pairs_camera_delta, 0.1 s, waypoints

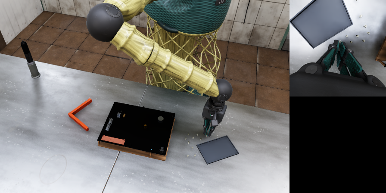R 276 139 1188, -2 70 71, -88 -34 32, 6. Base. Camera 1762, 0 -69 -73

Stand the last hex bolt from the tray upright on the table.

position x=-1 y=+4 z=+7 rotation rx=-0.3 ry=-0.1 rz=+0.0 grip=+1 | base forward=+0 left=+0 turn_left=+0.0
